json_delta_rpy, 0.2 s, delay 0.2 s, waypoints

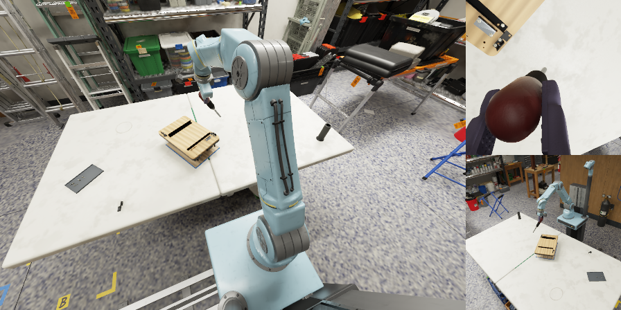R 671 64 333, 31 5 -95, 95 0 31, 34. Base. Camera 12 159 713, 59 -21 -78, -34 -94 0

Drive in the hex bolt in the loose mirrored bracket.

{"arm": {"position": {"x": 24.5, "y": 97.5, "z": 0.0}, "rotation": {"roll": 12.8, "pitch": 2.0, "yaw": -23.7}, "grip": 0.36}, "base": {"forward": 0.0, "left": 0.6, "turn_left": 0.0}}
